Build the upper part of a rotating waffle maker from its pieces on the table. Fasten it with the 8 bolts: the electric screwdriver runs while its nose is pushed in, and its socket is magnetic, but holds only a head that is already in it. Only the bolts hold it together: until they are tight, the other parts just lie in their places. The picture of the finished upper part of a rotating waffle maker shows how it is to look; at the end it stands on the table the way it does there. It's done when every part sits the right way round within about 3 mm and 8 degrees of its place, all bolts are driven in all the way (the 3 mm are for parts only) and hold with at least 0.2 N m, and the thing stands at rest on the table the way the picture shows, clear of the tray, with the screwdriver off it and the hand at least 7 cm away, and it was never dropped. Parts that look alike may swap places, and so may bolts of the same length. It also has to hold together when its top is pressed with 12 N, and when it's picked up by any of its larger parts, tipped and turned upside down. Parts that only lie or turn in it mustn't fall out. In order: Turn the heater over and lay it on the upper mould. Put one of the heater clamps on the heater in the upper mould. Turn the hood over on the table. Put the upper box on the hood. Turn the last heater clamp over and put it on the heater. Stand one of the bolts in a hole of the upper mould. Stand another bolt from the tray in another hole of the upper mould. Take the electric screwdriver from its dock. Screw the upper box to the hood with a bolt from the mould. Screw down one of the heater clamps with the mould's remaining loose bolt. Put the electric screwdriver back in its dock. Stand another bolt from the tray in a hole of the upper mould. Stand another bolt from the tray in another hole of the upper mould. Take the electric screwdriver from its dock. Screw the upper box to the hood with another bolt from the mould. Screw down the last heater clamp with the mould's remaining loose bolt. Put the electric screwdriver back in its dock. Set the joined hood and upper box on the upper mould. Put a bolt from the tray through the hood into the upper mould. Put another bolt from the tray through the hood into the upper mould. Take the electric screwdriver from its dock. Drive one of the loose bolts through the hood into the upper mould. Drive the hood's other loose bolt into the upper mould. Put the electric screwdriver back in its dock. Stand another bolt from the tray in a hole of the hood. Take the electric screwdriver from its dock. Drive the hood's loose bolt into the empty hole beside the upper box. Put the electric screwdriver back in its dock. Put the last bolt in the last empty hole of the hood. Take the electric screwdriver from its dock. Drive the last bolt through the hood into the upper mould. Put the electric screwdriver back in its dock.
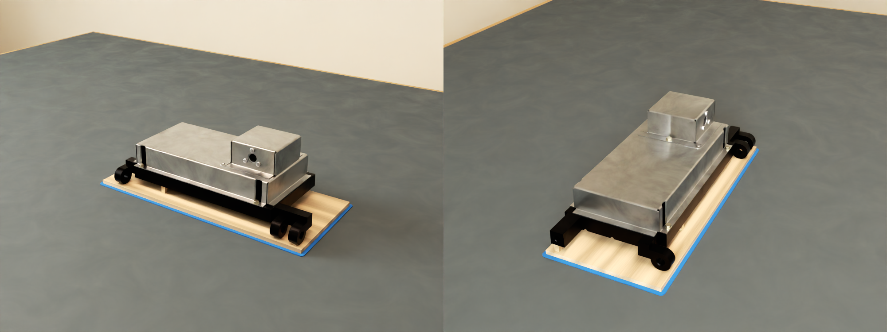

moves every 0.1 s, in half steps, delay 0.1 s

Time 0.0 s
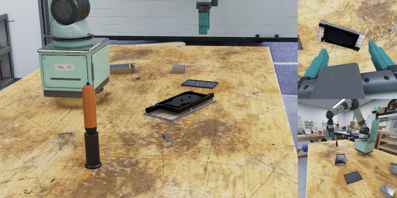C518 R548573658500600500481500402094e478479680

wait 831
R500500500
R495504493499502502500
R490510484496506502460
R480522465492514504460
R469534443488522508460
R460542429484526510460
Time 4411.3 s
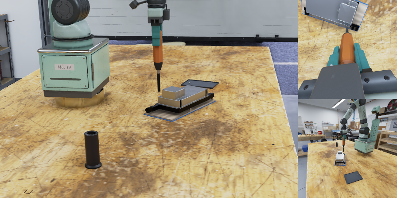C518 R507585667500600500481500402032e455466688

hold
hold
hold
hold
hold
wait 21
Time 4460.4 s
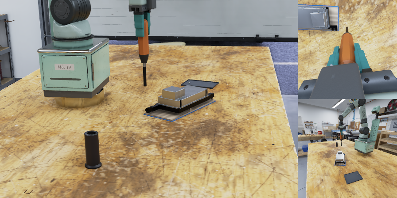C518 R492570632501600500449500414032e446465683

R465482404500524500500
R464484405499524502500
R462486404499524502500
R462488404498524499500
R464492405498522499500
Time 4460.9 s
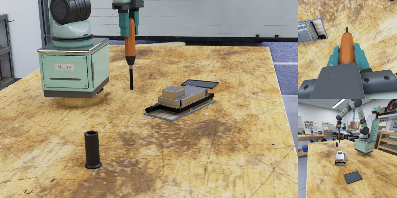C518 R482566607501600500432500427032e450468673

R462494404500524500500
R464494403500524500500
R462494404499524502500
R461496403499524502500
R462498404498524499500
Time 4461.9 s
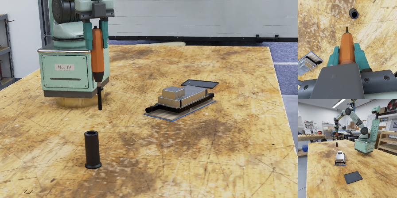C518 R461568558500600500408500462032e456488638

R473518442500514500500
R484516463500510500500
R494510482
hold
hold
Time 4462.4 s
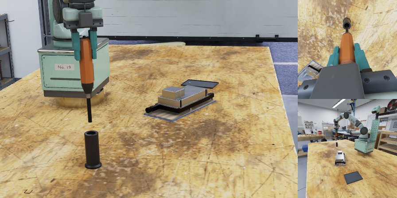C518 R458572550501600500406500467032e454496630

hold
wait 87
R500500500
R500506500
R500514500
R499524502
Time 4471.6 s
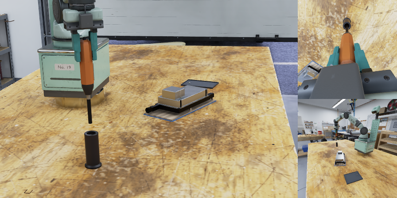C518 R458574551500600500406500467032e454496630

R499536502
R500546500
R500552500
R500556500
R500558503
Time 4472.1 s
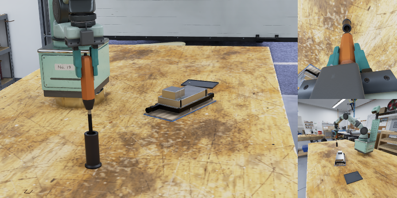C518 R458586551500600500406500467032e455500628

R500554503
R499544502
R500530500
R501518498
hold
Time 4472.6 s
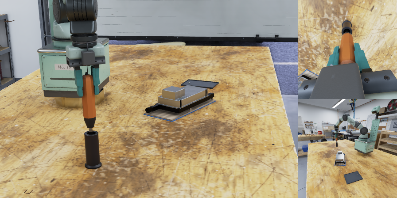C518 R458597551500600500406500467032e456504625

hold
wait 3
R500498500
R500502500
R497504500
R500506500
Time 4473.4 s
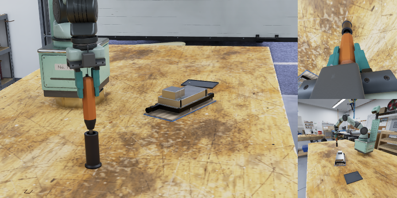C518 R458598551500600500406500467032e456504625

R500508500
R502508501
R500508500
R501508498
R501508498
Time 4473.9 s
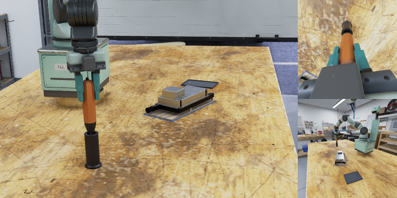C518 R458600551500600500406500467032e457505624

R500510500
R500510500
R500498500
hold
hold
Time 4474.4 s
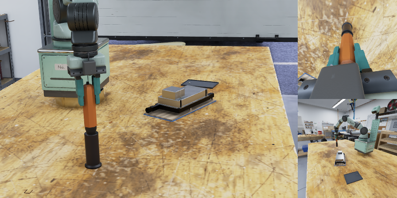C518 R458602551501600499406500467032e457506624

hold
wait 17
R499500502500500500524
hold
hold
R500500500502500501500
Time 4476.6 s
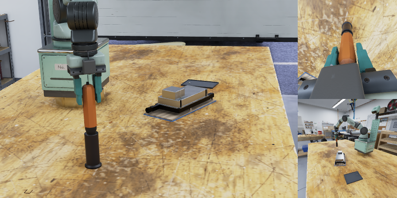C518 R458602551501600499406500467055e457506624

hold
hold
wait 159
R500496500
R500490500
R500476500
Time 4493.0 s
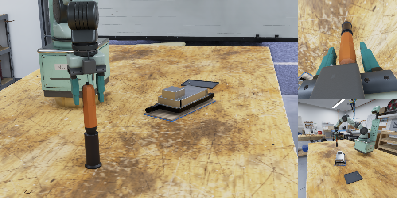C518 R458601551500600500406500467056e457506624

R500464500
R500454500
R500448500
R507446498498498499500
R517450498496496499500
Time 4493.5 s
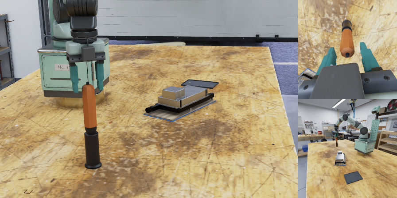C518 R459589551500600499406500467056e456501627

R535448495490492500500
R556444492483486499500
R574446488477482499460
R587450489474478500460
R599458493473476498460
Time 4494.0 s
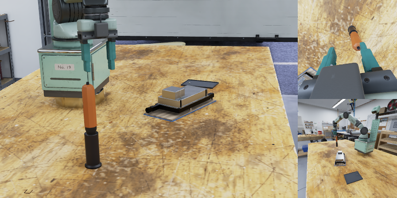C518 R474575548502599484411494455055e461494635

R601468500473476498500
R604478513476476498471
R606480520477474499500
R603484525478474498500
R604486531480474496500
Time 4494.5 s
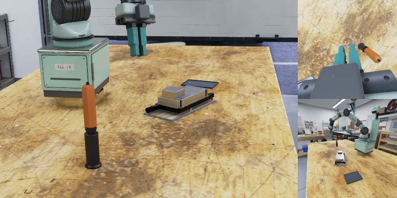C518 R501569551509593464423483438012e469490646

R606488538480474496500
R603492541483474496500
R598494544484474494500
R596498548484474494500
R595500555484474494500
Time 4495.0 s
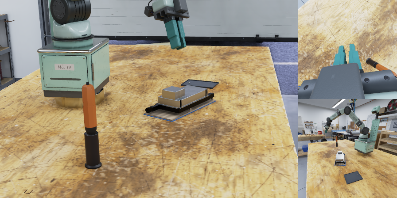C518 R525567560521586454437476426012e475488655

R589502558487476494500
R587502564489474494500
R582504567489474494500
R580506573489474494500
R577508576491474495500
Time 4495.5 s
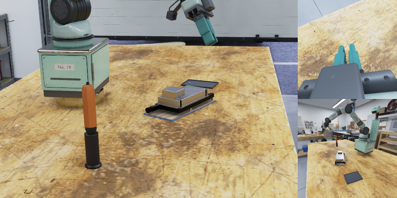C518 R551568579538579451456469416012e480486663

R573510578492474494500
R572512580492474494500
R566514580495476493500
R558518587495476493500
R553520590495476493500
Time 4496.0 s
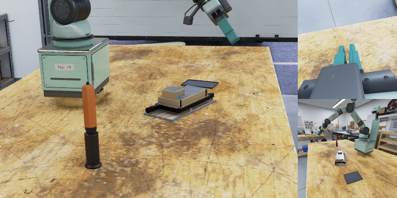C518 R569571599552573456474465410012e483486668

R555522594497474495500
R552522592498474496500
R544524591498476496500
R539524597499476494500
R532528599501476496500
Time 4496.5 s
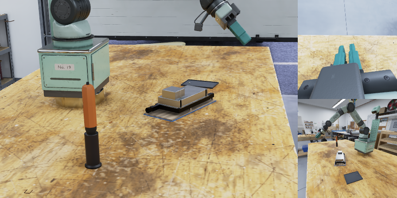C518 R581577624564570468493464407012e485487672

R530528602501474496500
R529530604501474496500
R525530606501476496500
R516532604503476497500
R510532601504476498500
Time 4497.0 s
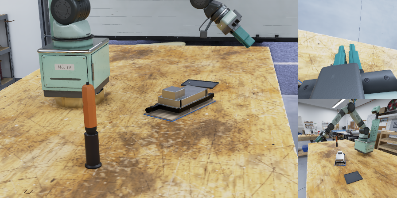C518 R588584649572568482510464407012e488489674

R506534600504476498500
R503536601504476498500e514516493
R500538598505476497500
R495538597505478497500
R488536599506478499500
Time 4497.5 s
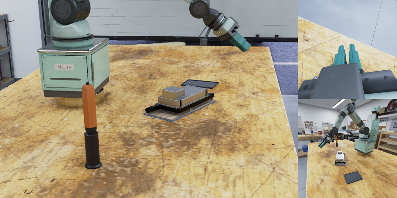C518 R589593675575566500529467410012e492494673

R485536604507476501500
R483536603507476501500
R478536599507478501500
R473538602507478501500
R469536594509478502500
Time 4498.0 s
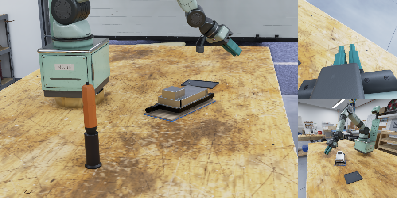C518 R585603702573566519547472416012e497499675

R461534592510478503500
R458534589510478503500
R456534591509478502500e521532497
R455536590509478505500
R450538589509480505500
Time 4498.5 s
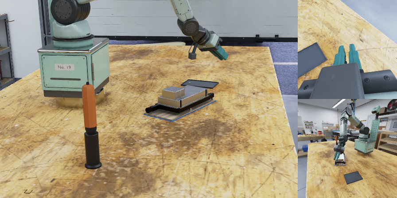C518 R575612726566565538564480425012e502507674

R444540581511480506500
R435544576509480508500
R430546569510482510500
R428542568510482510500
R429542564510482510500
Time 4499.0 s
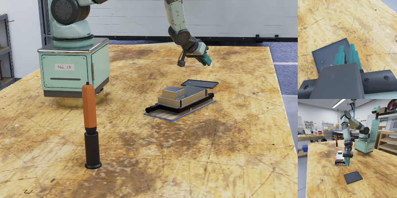C518 R559623747553565554577491436012e508517676

R433540559509484508500
R445534551508486506500
R462524534506490505500
R482514516
hold
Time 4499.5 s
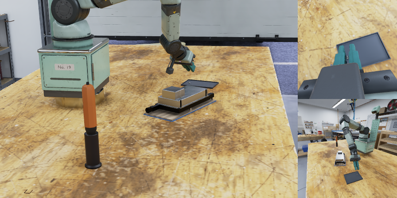C518 R545632760542564564584500445012e512526677

R499502502
hold
hold
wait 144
R500504500
R500510500
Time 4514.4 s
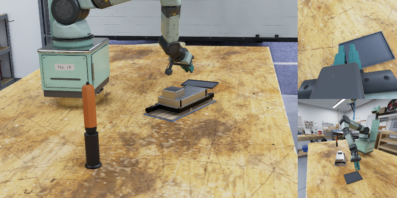C518 R545632760542564565584500446012e512527678

R497520500500498500500
R497532500
R498538499
R500534500
R499526502e505530494
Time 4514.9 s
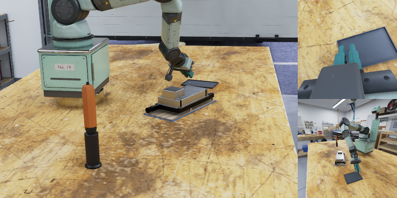C518 R545641760541564565584500446012e514534678

R500518500
R501510498
hold
hold
R500500500
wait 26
R500500500500498500500
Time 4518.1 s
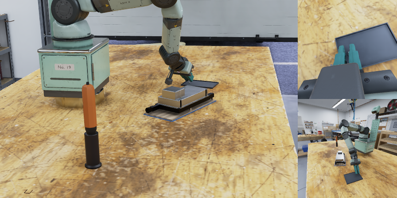C518 R545643760541564565584500446012e515537677

R500502500
R500504500
R500506500
R500506500
R500508500
